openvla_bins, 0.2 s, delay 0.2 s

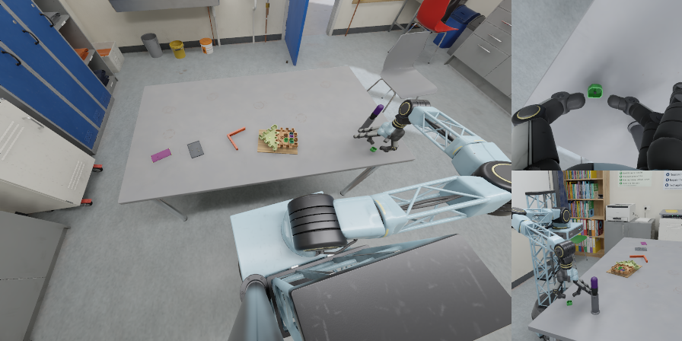R 718 -146 1029, -1 48 87, -74 -59 32, 36, tips 0 -31 158, 30 125 156, 0 28 160, -30 125 157. Base. Camera 877, 0 -48 -88

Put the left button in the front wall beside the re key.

130 133 136 128 128 128 60 128 128 128 128 128 128 128 128 128 128 128 128 128 128 128
